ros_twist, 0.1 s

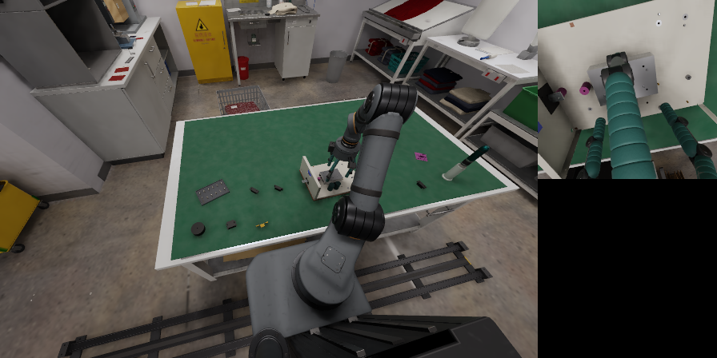R 485 -289 73, 0 1 -100, 53 -85 -1, 104. Base. Camera 12 153 773, 58 -13 -80, -22 -98 0

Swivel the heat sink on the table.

twist: {linear: {x: 0.000, y: -0.001, z: -0.088}, angular: {x: 0.00, y: 0.00, z: 0.00}}
gripper: {position: 0.104}
cmd_vel: {linear: {x: 0.000, y: 0.000}, angular: {z: 0.00}}
